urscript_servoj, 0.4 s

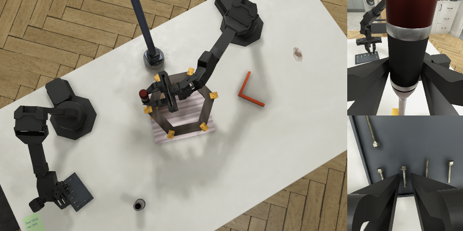R joints -32 10 121 0 50 52, 344 -648 15, 0 0 -100, 99 11 0, 12. L joints 62 26 58 61 47 114, 240 -148 342, -23 -93 -28, -97 24 0, 30. Camera 515 -192 1414, -16 10 -98, 50 87 0
servoj([-0.5578, 0.1660, 2.1136, -0.0025, 0.8664, 0.9071]) # right
rq_move(207) # right
servoj([1.0829, 0.4573, 1.0184, 1.0717, 0.8156, 1.9921]) # left
rq_move(140) # left

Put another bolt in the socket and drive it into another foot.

servoj([-0.5575, 0.1662, 2.1141, -0.0024, 0.8644, 0.9046]) # right
servoj([1.0824, 0.4525, 1.0347, 1.0857, 0.8088, 1.9707]) # left
rq_move(157) # left
